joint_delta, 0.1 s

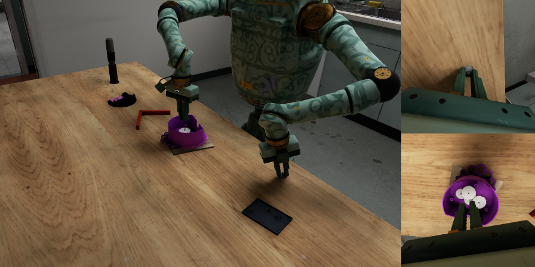R joints 97 0 -108 72 -108 83 32, 497 54 106, -2 6 -100, 28 -96 -6, 8. L joints 50 70 -68 108 103 -105 132, 345 398 19, -25 11 -96, -83 48 27, 13. Torso joints 298. Base. Camera 1037 912 649, -50 -70 -52, -82 57 2

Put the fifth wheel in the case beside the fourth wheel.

R508500503503505508498501 L499500500498498503497510
